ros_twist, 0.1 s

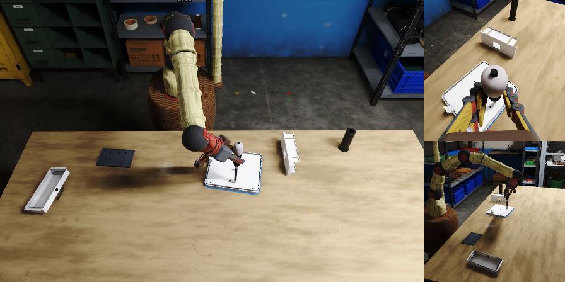R 606 263 934, -36 52 -78, 81 58 2, 29. Base. Camera 1373 171 1893, -66 0 -75, 0 100 0

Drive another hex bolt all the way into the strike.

twist: {linear: {x: -0.009, y: 0.000, z: -0.010}, angular: {x: 0.00, y: 0.00, z: 0.00}}
gripper: {position: 0.000}
cmd_vel: {linear: {x: 0.000, y: 0.000}, angular: {z: 0.00}}
